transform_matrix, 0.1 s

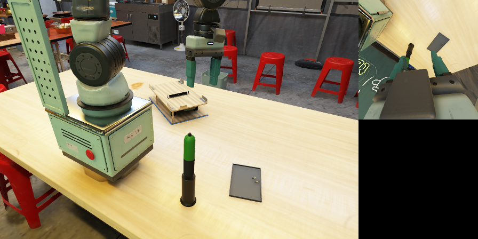R 150 -273 317, -14 -3 -99, 84 -53 -10, 66. Camera -430 -567 579, 72 46 -51, 54 -84 -1
matrix: 0.520 0.843 -0.139 0.150 0.848 -0.528 -0.033 -0.273 -0.101 -0.101 -0.990 0.317; gripper: 0.066

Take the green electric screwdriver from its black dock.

matrix: 0.647 0.750 -0.135 0.125 0.755 -0.655 -0.021 -0.283 -0.104 -0.089 -0.991 0.319
